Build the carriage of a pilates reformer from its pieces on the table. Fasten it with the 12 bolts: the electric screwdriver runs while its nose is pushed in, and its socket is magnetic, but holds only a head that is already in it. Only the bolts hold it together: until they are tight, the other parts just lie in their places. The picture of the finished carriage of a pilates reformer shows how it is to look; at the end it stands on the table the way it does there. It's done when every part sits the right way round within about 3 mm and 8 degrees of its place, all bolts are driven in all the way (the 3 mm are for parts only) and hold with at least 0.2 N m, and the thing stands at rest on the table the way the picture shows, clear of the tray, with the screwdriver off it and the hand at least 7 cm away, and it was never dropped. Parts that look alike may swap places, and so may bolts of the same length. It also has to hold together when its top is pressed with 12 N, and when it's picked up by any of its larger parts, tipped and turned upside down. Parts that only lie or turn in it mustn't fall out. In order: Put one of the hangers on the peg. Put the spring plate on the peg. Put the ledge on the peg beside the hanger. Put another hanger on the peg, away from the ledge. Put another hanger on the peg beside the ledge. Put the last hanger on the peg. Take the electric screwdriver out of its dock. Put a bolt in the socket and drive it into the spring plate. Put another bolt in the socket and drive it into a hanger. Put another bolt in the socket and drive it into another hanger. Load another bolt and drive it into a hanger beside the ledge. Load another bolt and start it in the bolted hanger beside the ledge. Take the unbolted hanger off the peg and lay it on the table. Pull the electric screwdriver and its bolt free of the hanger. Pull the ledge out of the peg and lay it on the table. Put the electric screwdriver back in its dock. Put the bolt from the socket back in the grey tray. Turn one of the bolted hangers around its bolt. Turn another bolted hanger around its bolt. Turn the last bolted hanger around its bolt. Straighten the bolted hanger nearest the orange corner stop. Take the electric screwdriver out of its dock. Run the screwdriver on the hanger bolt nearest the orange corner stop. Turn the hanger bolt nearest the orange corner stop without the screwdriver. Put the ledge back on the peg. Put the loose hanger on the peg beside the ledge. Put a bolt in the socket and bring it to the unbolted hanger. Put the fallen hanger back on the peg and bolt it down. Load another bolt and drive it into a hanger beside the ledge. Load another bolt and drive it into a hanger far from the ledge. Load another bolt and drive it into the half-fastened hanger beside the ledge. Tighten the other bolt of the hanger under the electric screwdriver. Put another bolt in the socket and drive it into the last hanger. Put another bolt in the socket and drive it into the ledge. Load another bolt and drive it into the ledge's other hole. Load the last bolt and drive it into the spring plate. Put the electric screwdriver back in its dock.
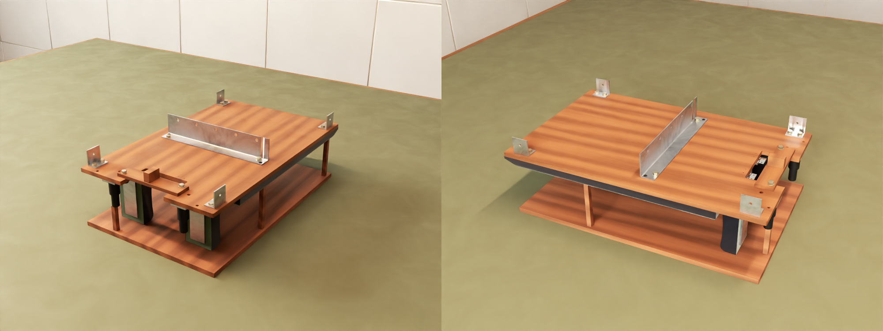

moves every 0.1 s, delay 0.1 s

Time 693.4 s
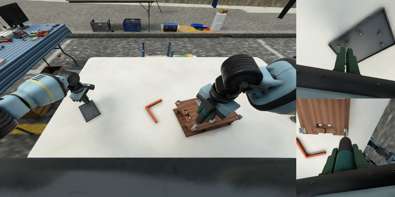C551 R557596307500600500550500413033e627557279 L401645360501600500486500401005e386569288

hold
hold
hold
hold
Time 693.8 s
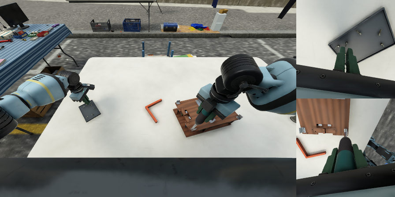C551 R557596307500600500550500413033e627557279 L401645360501600500486500401005e386569288

hold
hold
hold
hold
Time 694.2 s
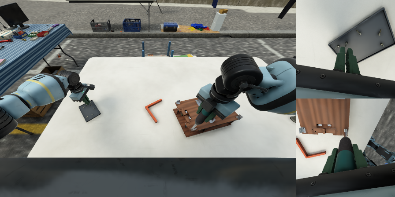C551 R557596307500600500550500413033e627557279 L401645360501600500486500401005e386569288

hold
hold
hold
hold
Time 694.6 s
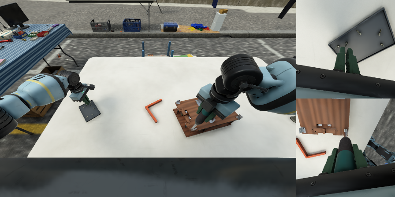C551 R557596307500600500550500413033e627557279 L401645360501600500486500401005e386569288

hold
hold
hold
hold
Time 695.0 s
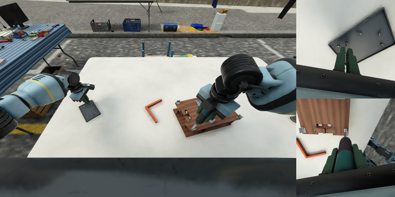C551 R557596307500600500550500413033e627557279 L401645360501600500486500401005e386569288

hold
hold
hold
hold
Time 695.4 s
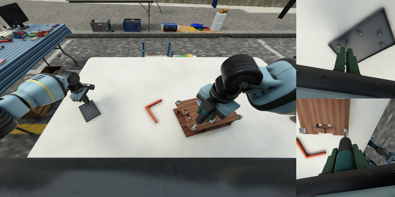C551 R557596307500600500550500413033e627557279 L401645360501600500486500401005e386569288

hold
L500499500500500500497
L500496500
L501491500
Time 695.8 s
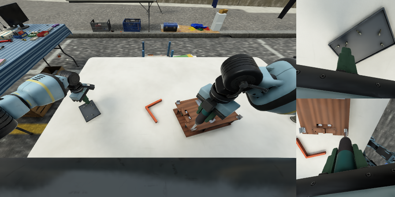C551 R557596307500600500550500413033e627557279 L401644360501600500486500401000e386568288

L508487497500500499500
L518484494500500498500
L531486490500500496500
L542489488499500494500
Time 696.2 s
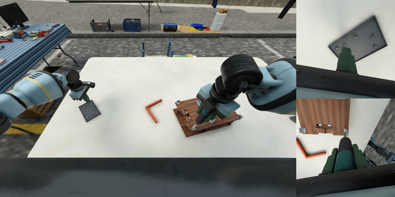C551 R557596307500600500550500413033e628557279 L411637357505600500486500401000e384567286

L547493485499500492500
L550495485499499491500
L551496484499499490500e501504500
L552495483499500489500
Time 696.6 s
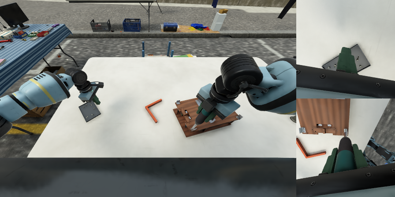C551 R557596307500600500550500413033e627557279 L432635350518598499487501401000e384569286

L551494483498500489500
L551494484498500488500
L551495484499499487500
L552495484499499487500e507509502
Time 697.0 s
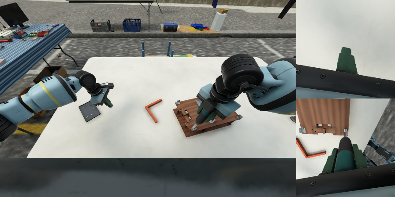C551 R557596307500600500550500413033e627556279 L451633344533594497488501401000e386572286

L552494484498500487500
L552493485499500487500
L550494485499499487500
L550494484499499487500
